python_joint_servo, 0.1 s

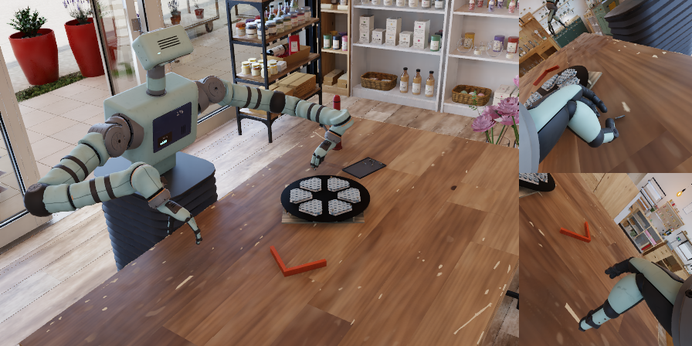R joints 19 81 -3 130 86 -81 62, 454 -319 149, 1 0 -100, 98 17 1, 81, tips 13 -11 103, 18 87 105, 3 89 105. L joints 38 65 -23 70 146 -121 -41, 443 418 21, -26 3 -96, 1 100 3, 7, tips 15 -26 91, 15 -53 91, 6 -37 62. Torso joints 182. Base. Camera 1399 -1148 1007, -55 69 -48, 80 59 -7
right.servo_j([0.331, 1.421, -0.048, 2.270, 1.504, -1.414, 1.080])
right.gripper.move(0.081)
right.move_thumb(0.013, -0.011, 0.103)
right.move_index(0.018, 0.087, 0.105)
right.move_middle(0.003, 0.089, 0.105)
left.servo_j([0.659, 1.134, -0.393, 1.214, 2.554, -2.119, -0.708])
left.gripper.move(0.007)
left.move_thumb(0.015, -0.026, 0.091)
left.move_index(0.015, -0.053, 0.091)
left.move_middle(0.006, -0.037, 0.062)
torso.move(0.182)
base.move(0.000, 0.000, 0.000)

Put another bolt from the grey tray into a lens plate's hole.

right.move_index(0.018, 0.089, 0.104)
left.servo_j([0.654, 1.132, -0.392, 1.214, 2.551, -2.120, -0.715])
left.gripper.move(0.006)
left.move_index(0.015, -0.053, 0.092)
left.move_middle(0.006, -0.037, 0.061)
